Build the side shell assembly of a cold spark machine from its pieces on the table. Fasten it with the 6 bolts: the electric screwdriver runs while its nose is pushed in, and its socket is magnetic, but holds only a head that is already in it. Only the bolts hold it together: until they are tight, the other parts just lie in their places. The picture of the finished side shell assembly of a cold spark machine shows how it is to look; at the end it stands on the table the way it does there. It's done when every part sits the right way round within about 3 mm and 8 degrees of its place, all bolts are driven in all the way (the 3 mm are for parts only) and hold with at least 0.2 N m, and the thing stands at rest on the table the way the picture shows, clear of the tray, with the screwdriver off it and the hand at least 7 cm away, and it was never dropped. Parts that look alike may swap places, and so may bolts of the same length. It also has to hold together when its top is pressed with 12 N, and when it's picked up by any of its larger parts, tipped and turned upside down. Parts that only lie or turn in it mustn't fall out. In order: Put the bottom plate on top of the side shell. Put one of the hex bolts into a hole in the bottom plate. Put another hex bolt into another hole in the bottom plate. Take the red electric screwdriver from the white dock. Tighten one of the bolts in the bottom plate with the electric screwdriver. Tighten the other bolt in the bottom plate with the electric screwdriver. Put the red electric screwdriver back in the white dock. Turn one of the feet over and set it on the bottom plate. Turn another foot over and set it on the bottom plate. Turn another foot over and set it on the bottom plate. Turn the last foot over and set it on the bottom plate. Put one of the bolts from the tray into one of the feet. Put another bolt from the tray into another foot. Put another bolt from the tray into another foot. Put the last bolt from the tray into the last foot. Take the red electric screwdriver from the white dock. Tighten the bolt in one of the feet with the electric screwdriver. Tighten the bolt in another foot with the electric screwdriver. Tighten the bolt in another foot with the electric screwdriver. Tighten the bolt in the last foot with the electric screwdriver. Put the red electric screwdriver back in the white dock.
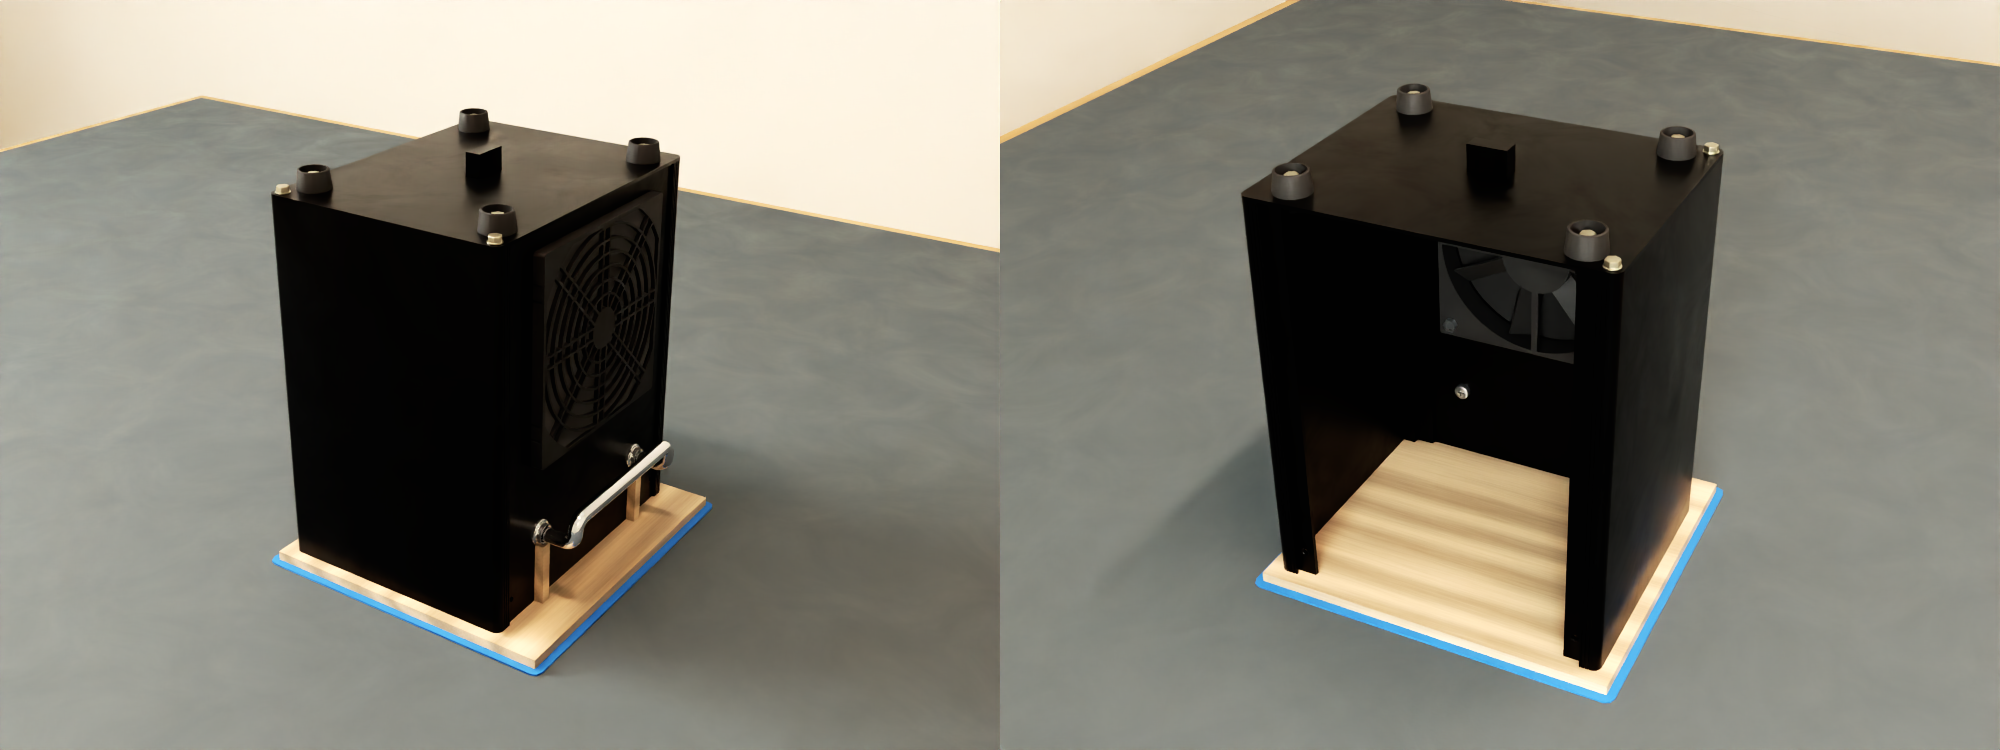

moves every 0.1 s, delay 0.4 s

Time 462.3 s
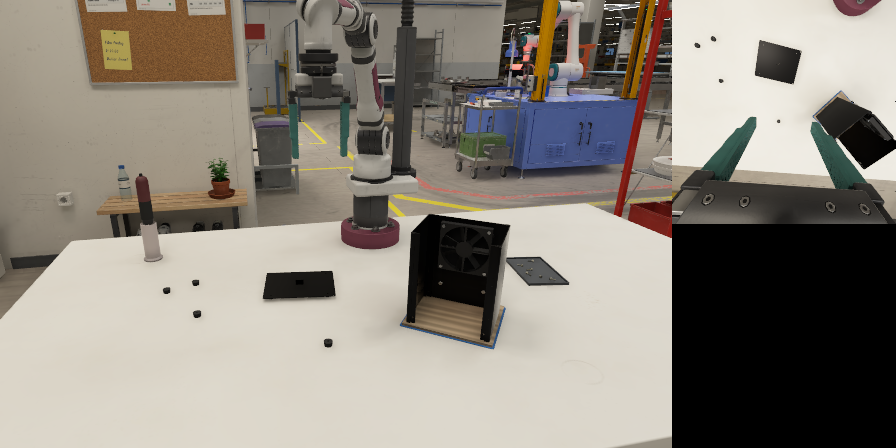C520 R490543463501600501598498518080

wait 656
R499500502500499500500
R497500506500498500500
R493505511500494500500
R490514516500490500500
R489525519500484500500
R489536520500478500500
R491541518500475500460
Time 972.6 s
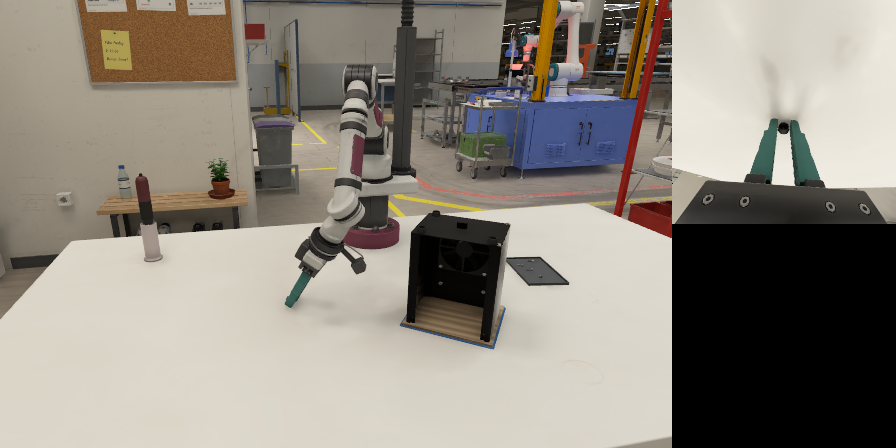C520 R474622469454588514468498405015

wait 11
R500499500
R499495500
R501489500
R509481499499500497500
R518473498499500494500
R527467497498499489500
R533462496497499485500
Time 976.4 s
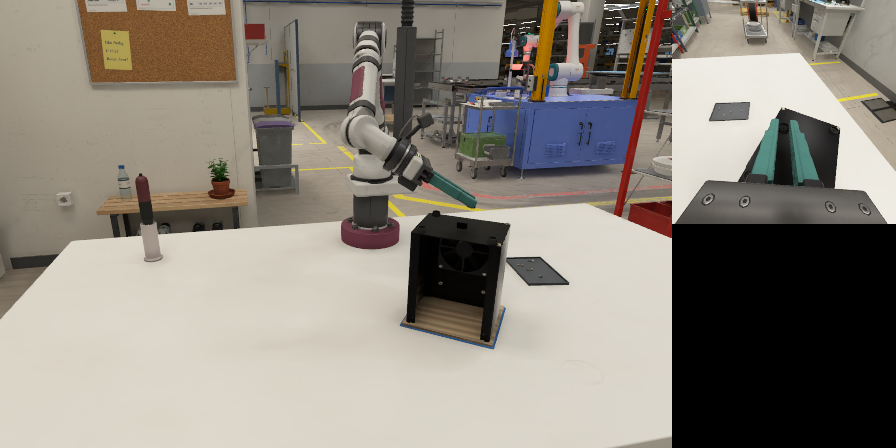C520 R570564458588546488486501401015

R500507500
hold
hold
hold
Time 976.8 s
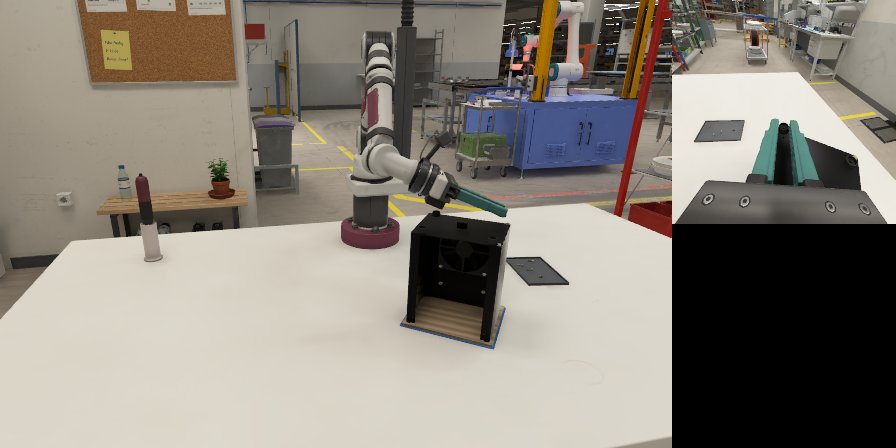C520 R579568457592536488487500401015

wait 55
R500501499
R499503499
R499504499500500501500
R499504499
R500504500
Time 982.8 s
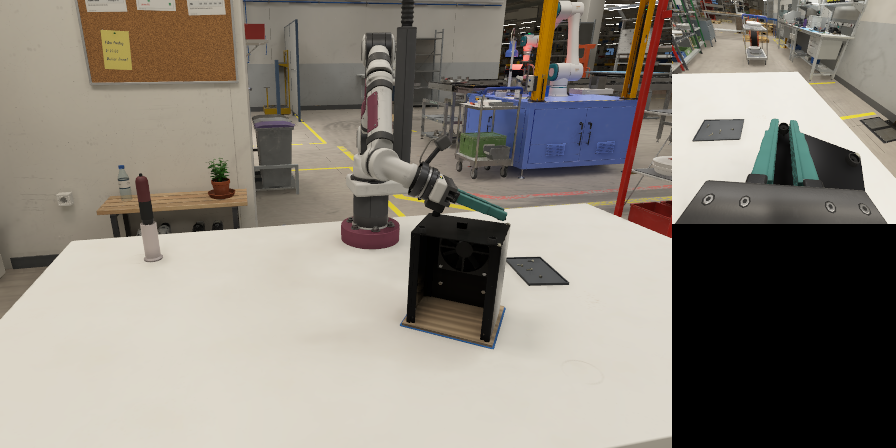C520 R579569457592536487487500401015

R500504501
R500503500
hold
hold
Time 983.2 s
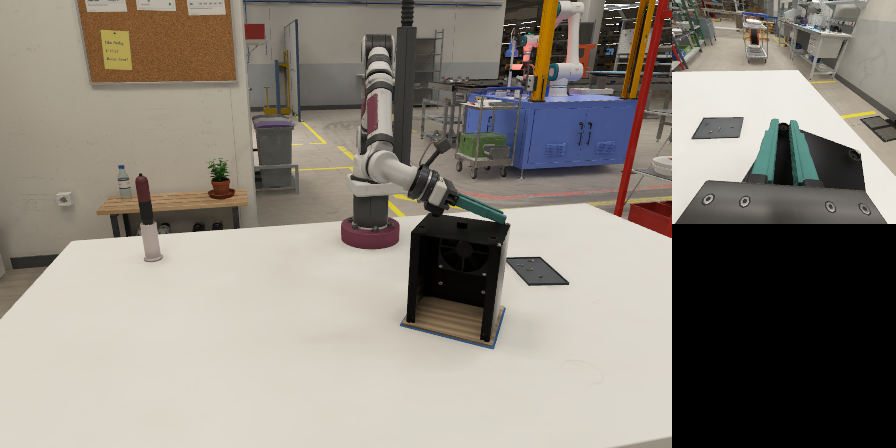C520 R579571457592537487487500401015

hold
hold
hold
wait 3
R500501500500500500514
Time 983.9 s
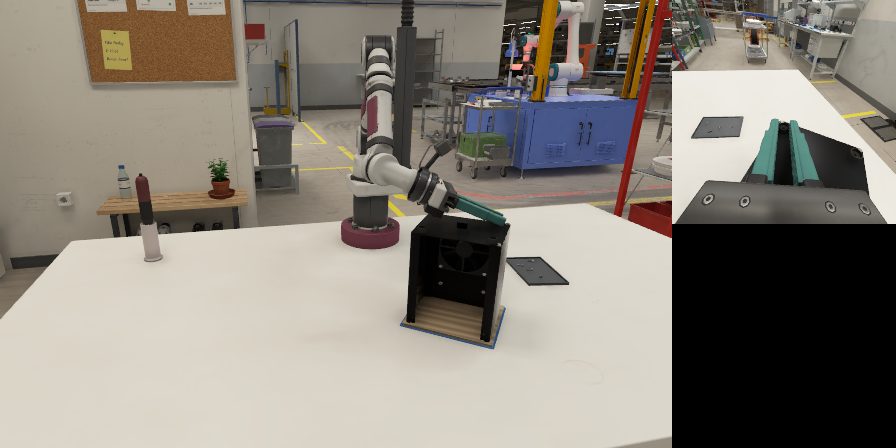C520 R579571457592537487487500401015

R500501500500500500508
hold
R500500500
hold
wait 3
